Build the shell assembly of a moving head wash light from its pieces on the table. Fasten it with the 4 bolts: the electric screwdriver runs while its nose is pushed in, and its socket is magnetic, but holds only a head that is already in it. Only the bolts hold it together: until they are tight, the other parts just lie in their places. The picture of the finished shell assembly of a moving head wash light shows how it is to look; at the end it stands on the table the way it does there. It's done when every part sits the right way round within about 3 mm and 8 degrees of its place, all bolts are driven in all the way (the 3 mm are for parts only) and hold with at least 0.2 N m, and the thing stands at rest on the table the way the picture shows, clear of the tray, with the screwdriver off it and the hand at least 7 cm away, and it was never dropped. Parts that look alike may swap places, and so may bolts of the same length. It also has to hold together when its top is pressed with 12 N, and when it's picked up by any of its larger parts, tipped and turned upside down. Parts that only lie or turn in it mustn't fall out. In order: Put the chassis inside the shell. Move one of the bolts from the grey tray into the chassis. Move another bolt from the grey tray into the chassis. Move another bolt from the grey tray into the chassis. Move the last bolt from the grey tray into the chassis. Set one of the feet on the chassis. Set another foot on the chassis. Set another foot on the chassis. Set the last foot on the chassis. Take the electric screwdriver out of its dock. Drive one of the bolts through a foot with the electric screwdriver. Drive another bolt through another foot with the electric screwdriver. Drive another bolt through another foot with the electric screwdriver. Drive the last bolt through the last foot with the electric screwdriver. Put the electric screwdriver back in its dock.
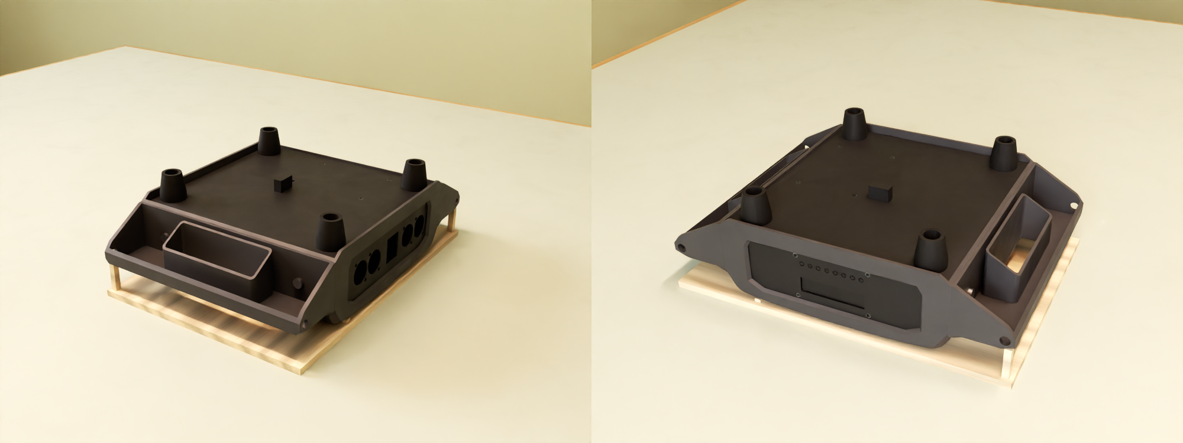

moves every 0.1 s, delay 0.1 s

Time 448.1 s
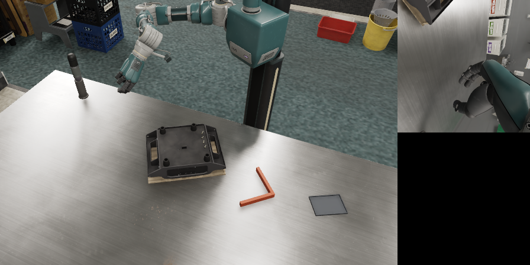C545 R421702519434572521492521403036t515521624i523572625m506573625r490540566l479539560e440674610

R467501530505503519500
R466503531505503518500
R466503530505503518500
R466502531505503519500
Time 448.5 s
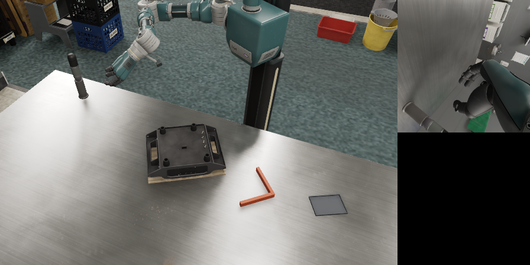C545 R406702532419551529481524405036t515521624i523572625m506573625r490540566l479539560e442674621

R466502532505503520500
R466504532505503519500
R468507529505503517500
R472511524505503515500e505505514
